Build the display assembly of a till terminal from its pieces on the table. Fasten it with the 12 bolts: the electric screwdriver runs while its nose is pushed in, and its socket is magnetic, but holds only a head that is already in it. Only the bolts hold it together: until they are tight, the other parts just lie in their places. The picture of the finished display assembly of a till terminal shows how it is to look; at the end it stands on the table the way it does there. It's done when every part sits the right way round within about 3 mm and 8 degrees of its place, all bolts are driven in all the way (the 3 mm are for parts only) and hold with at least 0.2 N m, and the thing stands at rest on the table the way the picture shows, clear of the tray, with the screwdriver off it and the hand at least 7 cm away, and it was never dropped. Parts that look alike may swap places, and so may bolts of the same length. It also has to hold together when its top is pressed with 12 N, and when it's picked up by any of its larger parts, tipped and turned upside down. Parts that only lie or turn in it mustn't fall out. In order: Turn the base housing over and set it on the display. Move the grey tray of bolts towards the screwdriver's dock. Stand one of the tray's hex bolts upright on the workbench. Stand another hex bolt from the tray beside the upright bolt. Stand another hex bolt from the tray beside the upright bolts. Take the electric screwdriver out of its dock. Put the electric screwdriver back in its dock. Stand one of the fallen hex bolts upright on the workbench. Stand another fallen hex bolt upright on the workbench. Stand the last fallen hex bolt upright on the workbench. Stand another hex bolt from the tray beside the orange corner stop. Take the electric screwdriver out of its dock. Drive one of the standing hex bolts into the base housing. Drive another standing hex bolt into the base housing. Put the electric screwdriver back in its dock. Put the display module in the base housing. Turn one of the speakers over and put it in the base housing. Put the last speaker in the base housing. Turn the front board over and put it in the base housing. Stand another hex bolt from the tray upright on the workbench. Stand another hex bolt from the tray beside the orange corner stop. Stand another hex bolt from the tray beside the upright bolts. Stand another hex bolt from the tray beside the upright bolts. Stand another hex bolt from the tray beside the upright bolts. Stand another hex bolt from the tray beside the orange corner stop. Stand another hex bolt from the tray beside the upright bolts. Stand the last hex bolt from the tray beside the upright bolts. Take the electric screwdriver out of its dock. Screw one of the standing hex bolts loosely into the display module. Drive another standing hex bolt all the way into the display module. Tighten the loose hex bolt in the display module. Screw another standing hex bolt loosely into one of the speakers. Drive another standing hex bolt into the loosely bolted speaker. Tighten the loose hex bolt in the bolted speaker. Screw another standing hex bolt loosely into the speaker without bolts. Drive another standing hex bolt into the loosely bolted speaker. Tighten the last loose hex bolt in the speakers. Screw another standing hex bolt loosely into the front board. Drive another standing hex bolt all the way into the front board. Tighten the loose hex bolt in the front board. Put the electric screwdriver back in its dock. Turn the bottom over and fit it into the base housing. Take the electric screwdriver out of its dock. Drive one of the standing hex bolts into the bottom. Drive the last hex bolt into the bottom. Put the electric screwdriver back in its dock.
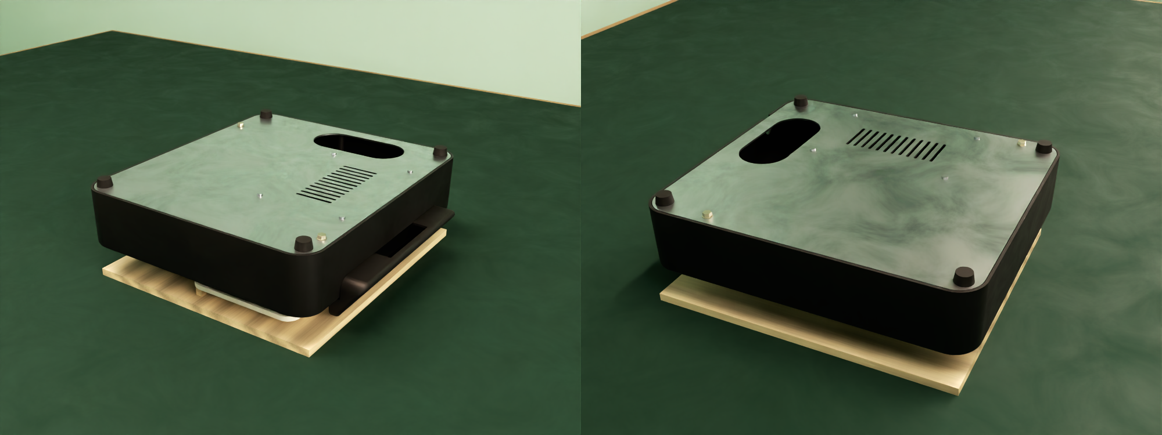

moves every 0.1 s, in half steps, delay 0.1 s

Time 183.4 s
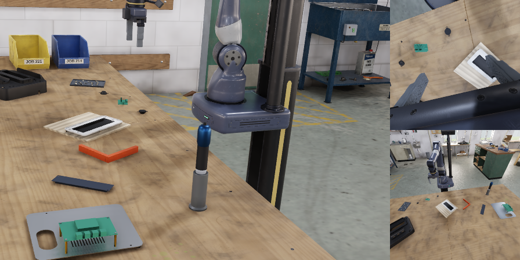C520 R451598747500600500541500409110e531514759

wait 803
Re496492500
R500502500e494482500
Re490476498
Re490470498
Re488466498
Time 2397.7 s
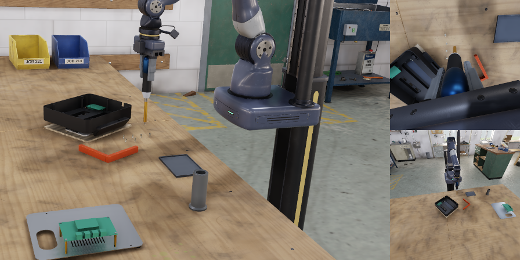C520 R469612683499600498563500422035e529503714

hold
hold
hold
hold
hold
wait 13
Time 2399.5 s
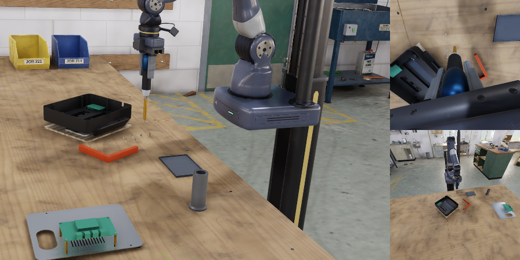C520 R469612683499600499563500422035e530503714

hold
hold
hold
hold
hold
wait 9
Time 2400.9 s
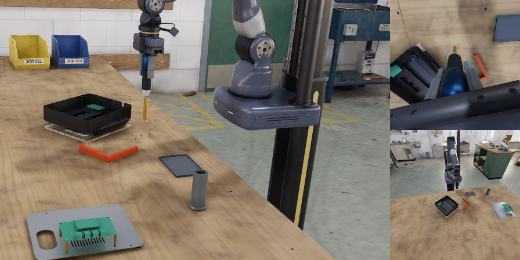C520 R469612683499600499563500422035e530503714

hold
R500494500
R500486500
R492476500
R474472497
R450472493
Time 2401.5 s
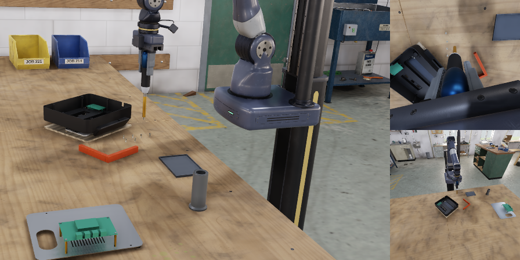C520 R467608682499600499563500422035e531503715

R428478486
R412486484
R404496484
R400498484
R400498482
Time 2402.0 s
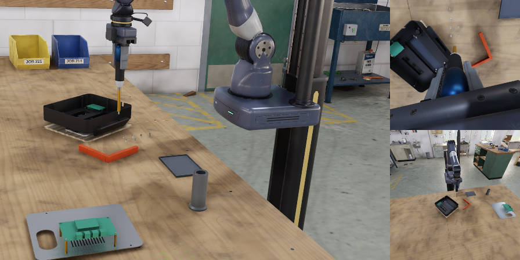C520 R445605678499600499563499422035e517509710

R404496480
R414498484500498502500
R432500490
R454500497500500502500
R474500499
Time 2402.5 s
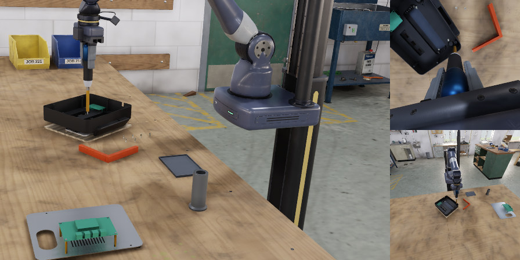C520 R422605674499600499563500423035e499524705

R490498500
hold
hold
hold
hold
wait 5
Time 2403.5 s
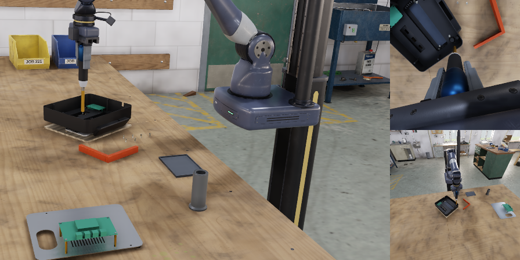C520 R419606674499600499563500423035e496526704

hold
hold
hold
hold
hold
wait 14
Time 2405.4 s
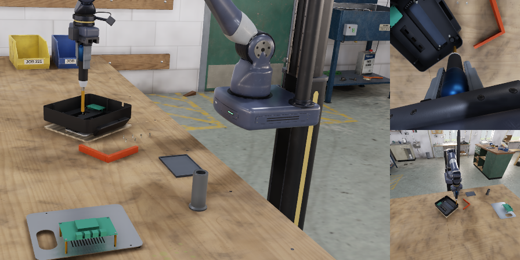C520 R419606674499600499563500423035e496526704

hold
hold
hold
hold
hold
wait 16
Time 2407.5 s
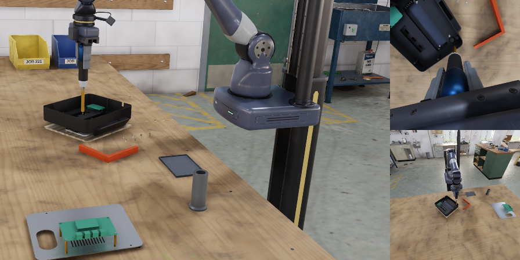C520 R419606674499600499563500423035e496526704

hold
hold
hold
hold
hold
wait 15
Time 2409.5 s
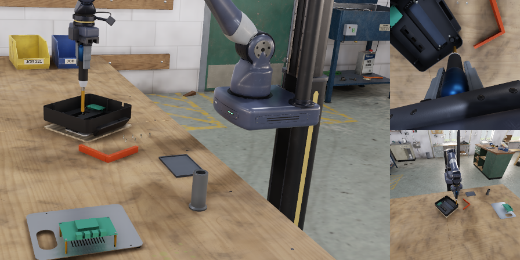C520 R419606674499600499563500423035e496526704

hold
hold
hold
hold
hold
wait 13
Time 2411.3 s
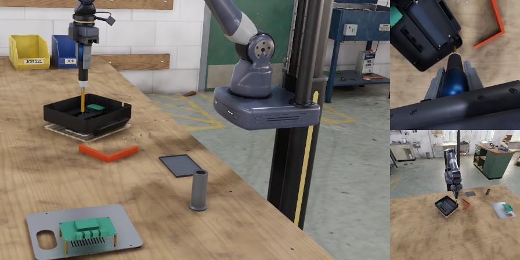C520 R419606674499600499563500423035e496526704

hold
hold
hold
hold
hold
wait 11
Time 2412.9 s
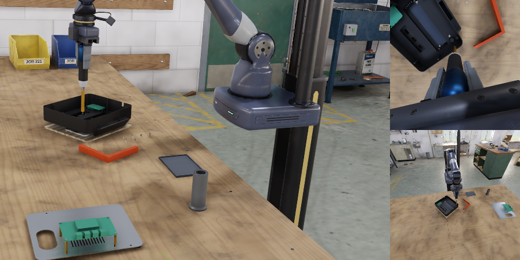C520 R419606674499600499563500423035e496526704

hold
hold
hold
hold
hold
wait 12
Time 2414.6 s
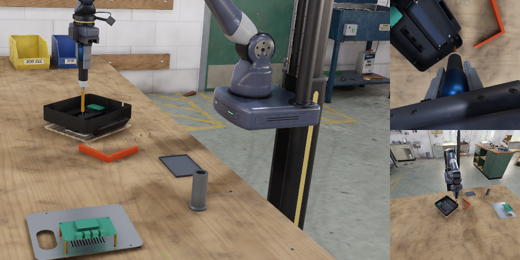C520 R419606674499600499563500423035e496526704

hold
hold
hold
hold
hold
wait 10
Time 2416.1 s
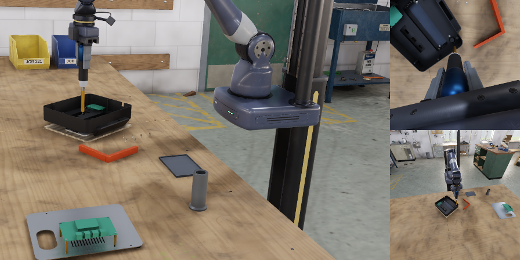C520 R419606674499600499563500423035e496526704

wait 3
R502500502
R502508502
R500522502
R500532502
R502536502
R502534502
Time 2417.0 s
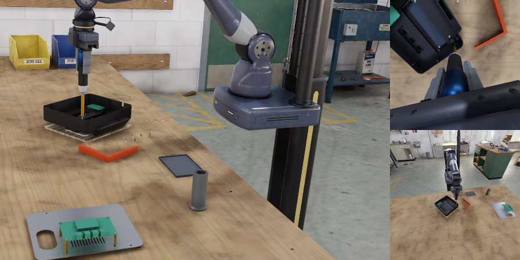C520 R419610674499600499563500423035e495528704

R502526502
R502514500
R502504500
hold
hold
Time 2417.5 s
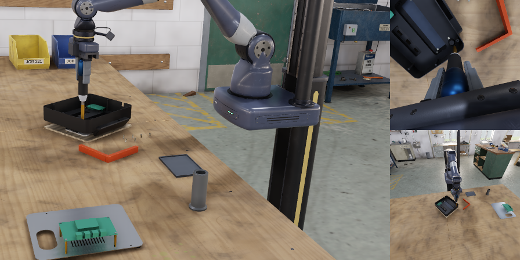C520 R419617674499600499563500423035e494529703

hold
hold
hold
hold
R502498502
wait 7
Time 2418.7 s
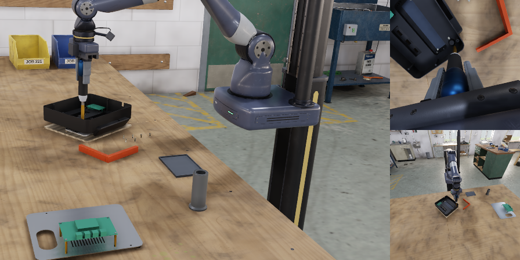C520 R419618674499600499563500423035e494529703

hold
hold
hold
hold
hold
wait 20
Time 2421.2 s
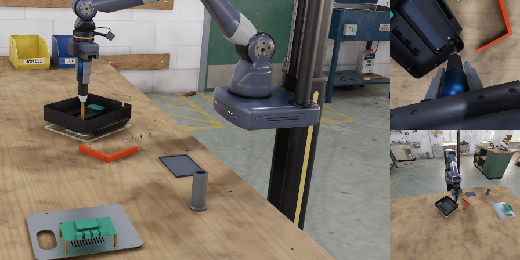C520 R419618674499600499563500423035e494529703

hold
hold
hold
hold
hold
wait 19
